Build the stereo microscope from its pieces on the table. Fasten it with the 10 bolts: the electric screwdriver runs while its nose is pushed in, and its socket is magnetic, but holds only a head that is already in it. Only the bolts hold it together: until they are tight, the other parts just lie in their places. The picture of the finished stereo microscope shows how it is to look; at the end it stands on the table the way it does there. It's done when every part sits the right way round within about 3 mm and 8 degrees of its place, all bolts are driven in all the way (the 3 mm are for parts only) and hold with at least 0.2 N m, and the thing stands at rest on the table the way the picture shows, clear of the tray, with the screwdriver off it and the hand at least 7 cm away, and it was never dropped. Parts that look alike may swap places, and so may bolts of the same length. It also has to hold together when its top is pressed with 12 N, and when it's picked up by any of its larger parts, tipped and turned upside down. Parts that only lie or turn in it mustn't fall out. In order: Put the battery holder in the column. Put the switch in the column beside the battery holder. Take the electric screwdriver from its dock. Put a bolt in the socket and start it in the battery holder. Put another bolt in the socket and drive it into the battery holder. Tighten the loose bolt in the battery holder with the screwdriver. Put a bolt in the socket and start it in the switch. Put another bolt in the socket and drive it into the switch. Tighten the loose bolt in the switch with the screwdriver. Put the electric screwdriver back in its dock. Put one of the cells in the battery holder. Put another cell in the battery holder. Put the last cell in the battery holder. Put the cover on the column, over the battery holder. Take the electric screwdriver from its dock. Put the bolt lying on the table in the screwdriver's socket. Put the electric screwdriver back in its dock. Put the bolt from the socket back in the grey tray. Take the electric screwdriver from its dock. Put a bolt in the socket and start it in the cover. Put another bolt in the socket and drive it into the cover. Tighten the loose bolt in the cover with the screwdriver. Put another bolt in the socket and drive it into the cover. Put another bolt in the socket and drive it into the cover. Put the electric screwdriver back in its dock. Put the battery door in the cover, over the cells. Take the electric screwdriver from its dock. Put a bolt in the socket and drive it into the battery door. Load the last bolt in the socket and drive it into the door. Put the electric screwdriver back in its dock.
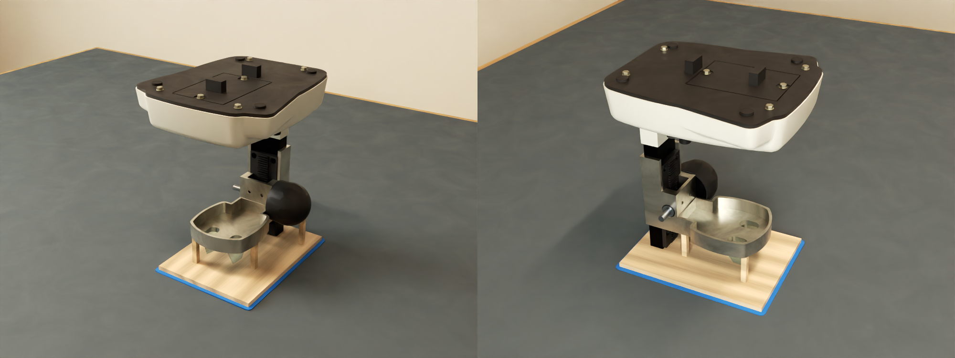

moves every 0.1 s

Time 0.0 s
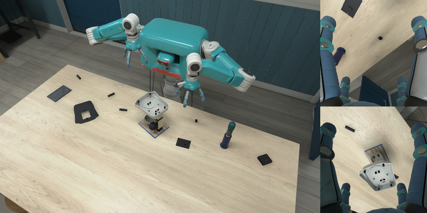C547 R462675508500600500589500454126t500427623i572500623m500572623r428500623e405654537 L536695450501600500411501545126t500573623i573500623m500427623r427500623e601673456

R500499501 L500499501
hold
R501498501
hold
hold
hold
hold
hold
hold
hold
hold
L501498501
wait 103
R500498501
R500494501 L500494501
R500486501e500488501 L500486501e500488501
R501478502e501479502 L501477501e501479502
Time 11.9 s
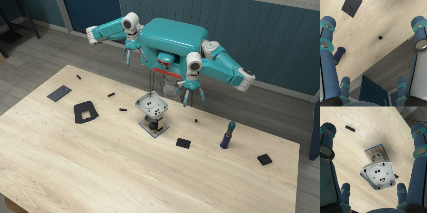C547 R462674507500600500589500454126t500427623i572500623m500572623r428500623e405652537 L536694450501600500411501545126t500573623i573500623m500427623r427500623e600671456

R501474502e500474502 L501473501e501474502
R501474501e500474502 L501474501e501474502
R500476500e500476501 L500476501e500476501
R500480500 L500481501
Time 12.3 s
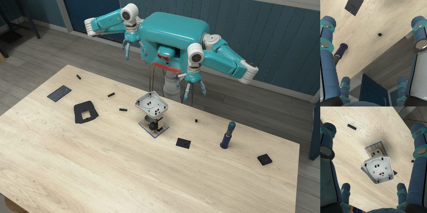C547 R462662508500600500589500454126t500427623i572500623m500572623r428500623e405641538 L536681450501600500411501545126t500573623i573500623m500427623r427500623e600660457

R500489501e500490499 L500489501e500491500
hold
hold
hold
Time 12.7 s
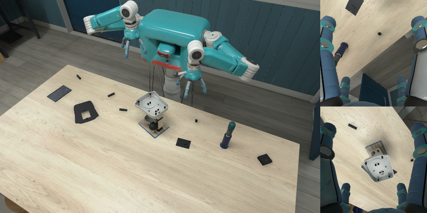C547 R462660508500600500589500454126t500427623i572500623m500572623r428500623e405639538 L536679450501600500411501545126t500573623i573500623m500427623r427500623e600658457

hold
hold
B501500498
R499498503500501500500 L497498500500501500500 B506500488
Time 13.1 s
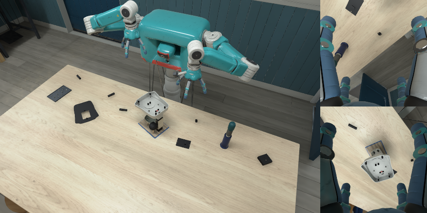C547 R461659508500600500589500454126t500427623i572500623m500572623r428500623e405639538 L535679449501600500411501546126t500573623i573500623m500427623r427500623e600658457

R494498506500503500500 L488498499500503500500 B515500470
R487499510500505500500 L475499497500505500500 B523499454
R484500512500506500500 L470499497500506500500 B526498446
R489499511500505500500 L479499501500505500500 B524497451
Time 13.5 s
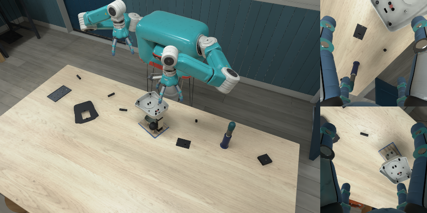C547 R444660513500600500576500435126t500427623i572500623m500572623r428500623e395639549 L503679440501600500423500564126t500573623i573500623m500427623r427500623e573658439

R500497505500501500500 L498498504499501500500 B518495473
R508497493500495500500 L519497502499496500500 B509493497
R513497486500492500500 L531497500500492501500
R512497490500494501500 L527498502500494501500
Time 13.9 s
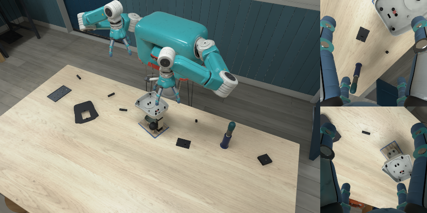C547 R444659508500600500579500439126t500427623i572500623m500572623r428500623e393639549 L506679438500600499421500561126t500573623i573500623m500427623r427500623e569658432

hold
hold
R498500500
hold
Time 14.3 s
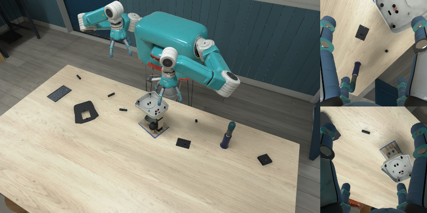C547 R444659507500600500580500440126t500427623i572500623m500572623r428500623e394639548 L506679438501600500420501561126t500573623i573500623m500427623r427500623e572658432

hold
L500498501
hold
B500500500
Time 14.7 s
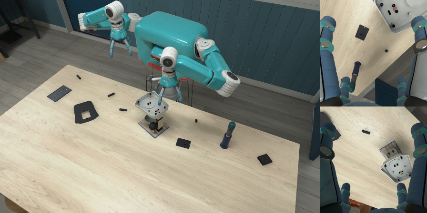C547 R444659508500600500580500440126t500427623i572500623m500572623r428500623e394639548 L507679438501600500420501561126t500573623i573500623m500427623r427500623e572658432

hold
hold
hold
hold
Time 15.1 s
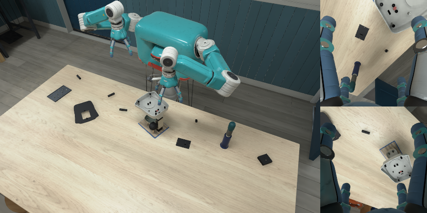C547 R444659508500600500580500440126t500427623i572500623m500572623r428500623e394639548 L507679438501600500420501561126t500573623i573500623m500427623r427500623e572658433

hold
Li501500499r499500499
Li507500497r493500497
Li514500493r486500493
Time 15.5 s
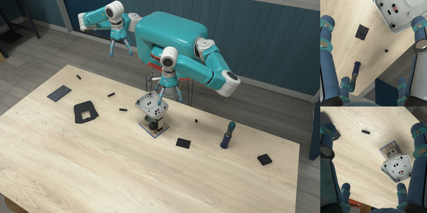C547 R444659508500600500580500440126t500427623i572500623m500572623r428500623e394639548 L507679438501600500420501561126t500573623i574500622m500427623r426500622e572658432

Li514500492r486500492
Li514500491r486500491
Li511500492r489500492
Li509500493r491500493
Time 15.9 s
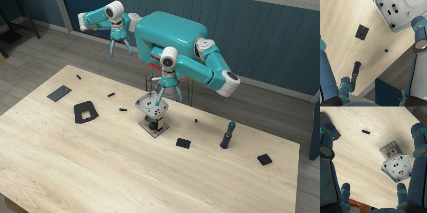C547 R444659508500600500580500440126t500427623i572500623m500572623r428500623e394639548 L507679438501600500420501561126t500573623i591500613m500427623r409500613e572658432

hold
hold
hold
hold
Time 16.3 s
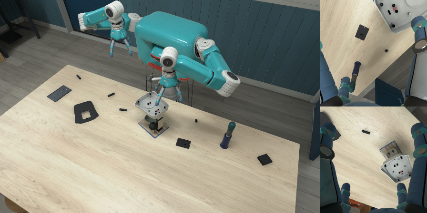C547 R444659508500600500580500440126t500427623i572500623m500572623r428500623e394639548 L507679438501600500420501561126t500573623i596500609m500427623r404500609e572658432

hold
hold
hold
R501499499499501500500
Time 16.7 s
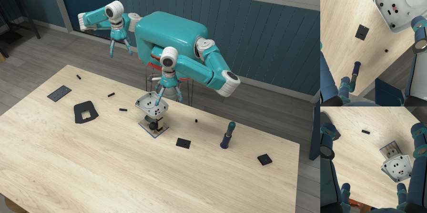C547 R444659508500600500580500440126t500427623i572500623m500572623r428500623e394639548 L507679438501600500420501561126t500573623i596500609m500427623r404500609e572658432

R501500496497503500500
R501502492495505500500
R500503488493507499500e498500503
R500504484491508499500
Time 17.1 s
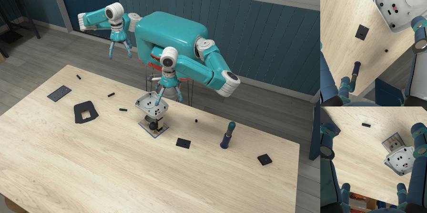C547 R444661504500600493575495434126t500427623i572500623m500572623r428500623e394639548 L507679438501600500420501561126t500573623i596500609m500427623r404500609e572658432

R499504480488510499500e497499505
R498505476486512498500
R497503472484513497500e495499507
R495503469482513497500
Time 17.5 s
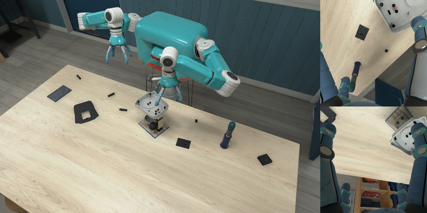C547 R443663491500596470561476424126t500427623i572500623m500572623r428500623e392640550 L507679438500600500420501561126t500573623i596500609m500427623r404500609e572658432

R494500467479512497500e494499508 L501499501
R493498465477511496500e494499510
R492495465475510496500e494499511
R492492465474508496500e494501510
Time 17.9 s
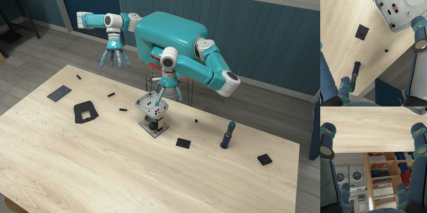C547 R439663474498580440546447429126t500427623i572500623m500572623r428500623e390639554 L507679438501600500420501561126t500573623i596500609m500427623r404500609e572658432

R491487467473506495500e493501511
R491486471472504495500e492502512
R492484476472502496500e492503514
R495484481473498496500e492503514
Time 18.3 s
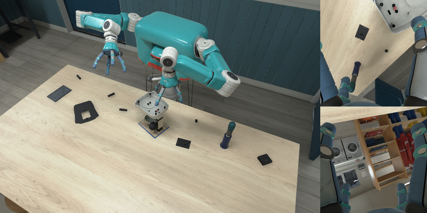C547 R436657461499549413539420454126t500427623i572500623m500572623r428500623e387640559 L507680438501600500420501561126t500573623i596500609m500427623r404500609e572658432

R501484487475493496500e492503515
R507482495477488496500e492501517
R512476503478485496500e493497520
R515468511479482497500e494491523
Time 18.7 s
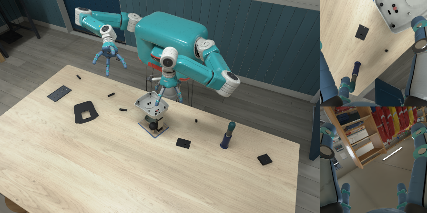C547 R439647460519517403538408492126t500427623i572500623m500572623r428500623e384640566 L507679438501600500420501561126t500573623i596500609m500427623r404500609e572658432

R519471520483478498500e495488525
R521481527489476501500e496489525
R522493533495475503500e497490525
R520505537501475506500
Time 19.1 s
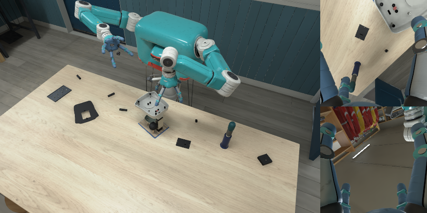C547 R448641470548504412537408516126t500427623i572500623m500572623r428500623e382635577 L507679438501600500420501561126t500573623i596500609m500427623r404500609e572658432

R515516540507477509500
R509525543511479511500e500492526
R502532544515482513500e500496525
R492540544519486516500e500496524
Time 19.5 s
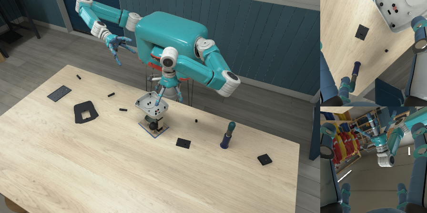C547 R452652489570526433546413515126t500427623i572500623m500572623r428500623e382632588 L507679438501600500420501561126t500573623i596500609m500427623r404500609e572658432

R485542544522489518500e501495523
R478543544523493519500e502496522
R471542543524497519500
R466538542523501519500e503498520
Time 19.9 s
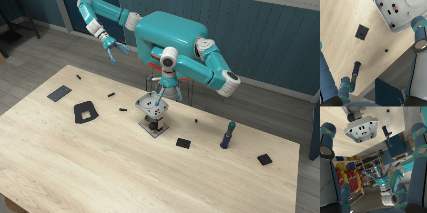C547 R440675510561567458570430490126t500427623i572500623m500572623r428500623e383630599 L507679438501600500420501561126t500573623i596500609m500427623r404500609e572658432

R462534540522504520500
R460529538521506520500
R460523537520508519500e503501516
R461518535518509518500
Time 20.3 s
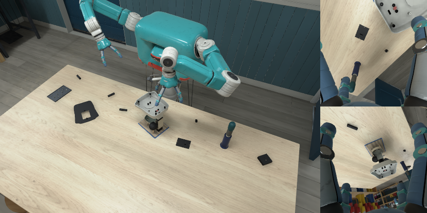C547 R422688527535591478584459464126t500427623i572500623m500572623r428500623e384630607 L507679438501600500420501561126t500573623i596500609m500427623r404500609e572658432

R463514532516510517500
R466510529514510515500
R471506525511509514500
R475503522509508512500
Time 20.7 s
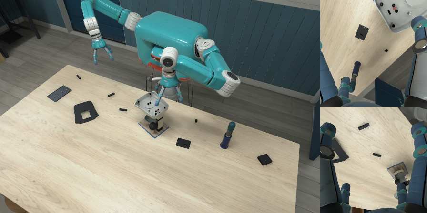C547 R407693539512599492584486447126t500427623i572500623m500572623r428500623e385631613 L507679438500600500420501561126t500573623i596500609m500427623r404500609e572658432

R480502519508507510500
R484501515506506508500
R489499510504504506500
R494499506502502504500
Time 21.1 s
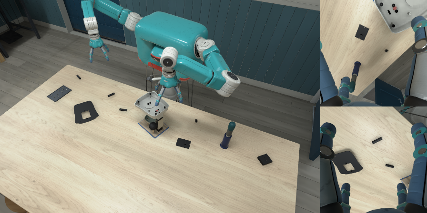C547 R400694545501600499580499440126t500427623i572500623m500572623r428500623e385631616 L507679438501600500420501561126t500573623i596500609m500427623r404500609e572658432

R498499503
hold
hold
hold
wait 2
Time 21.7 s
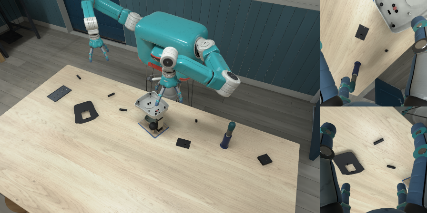C547 R400694545500600500580500440126t500427623i572500623m500572623r428500623e385631616 L507679438501600500420501561126t500573623i596500609m500427623r404500609e572658432

hold
L501498500t500496500m500504500
R501497500 L507500498500498500500t500488500m500512500e511495502
R501497501501500500500e500498499 L516503495500496500500m500512500e524489504
R501496501 L530507492500494500500t500490500m500511500e540484509
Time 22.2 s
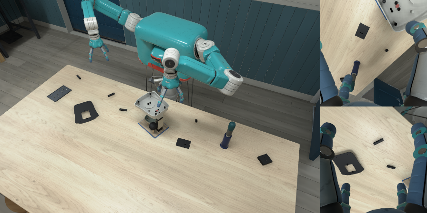C547 R400694545500600500580500440126t500427623i572500623m500572623r428500623e385632616 L510680437501600500419501558112t500563624i596500609m500437624r404500609e576656433

R501496500500500500500 L541510489500492500500t500493500m500511500e553480516
L548513487500490500500t500494500m500509500
L549512485500490501500t500495500m500504500
L551513484500490500500t500494500m500503500
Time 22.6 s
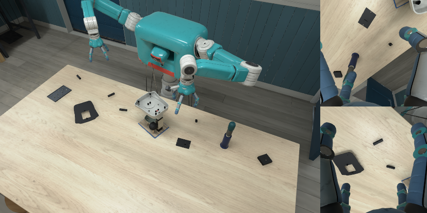C547 R400693545500600501580500440126t500427623i572500623m500572623r428500623e385631615 L529686431500600500412500547094t500555624i596500609m500447623r404500609e599650442

L552513485500490500500t500498501i499500501m500511500r501500501
L551512486500490500500t500487500i496500503m500527496r504500503
L550512487500490500500t500475496i495500504m500540489r505500504
L550513485500489500500t500500499i501500499m500492500r499500499
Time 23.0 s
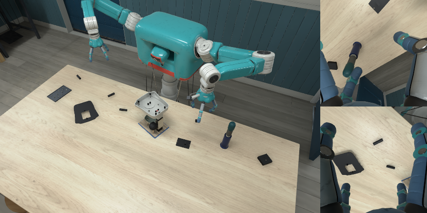C547 R400693545500600500580500440126t500427623i572500623m500572623r428500623e385631615 L551692425500600500406500533058t500541624i593500611m500470621r407500611e617644456

L551513484500489500500
L550512484500490499500t500515501i504500497r496500497
L549512484500490499500
L549513482500490500500
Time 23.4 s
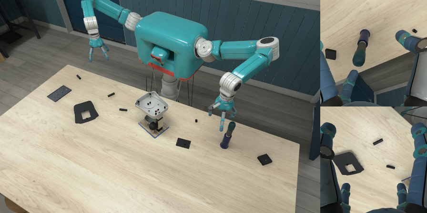C547 R400693545500600500580500440126t500427623i572500623m500572623r428500623e385631615 L573699418501600500402501517086t500550623i597500608m500451623r403500608e624636469

L550514482499490500500
L548516483499490500500
L546518484500490500500
L543523485500491500500
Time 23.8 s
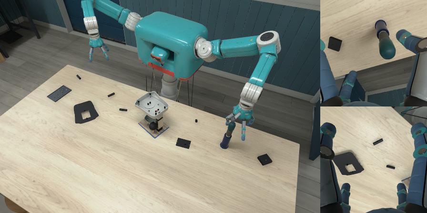C547 R400693545500600500580500440126t500427623i572500623m500572623r428500623e385631615 L594706410500600500400500502088t500551623i597500608m500449623r403500608e625634473

L541527485500491499500
L539531487500491499500
L538533488500492500500
L538533488499492500500
